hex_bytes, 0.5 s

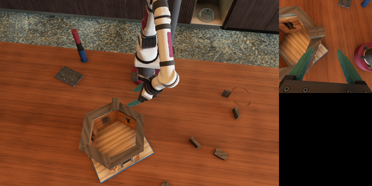R -25 723 431, -51 84 18, 30 -3 95, 66. Camera 936, 0 85 53, 100 0 0

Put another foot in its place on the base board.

324A7F65C526897B63459
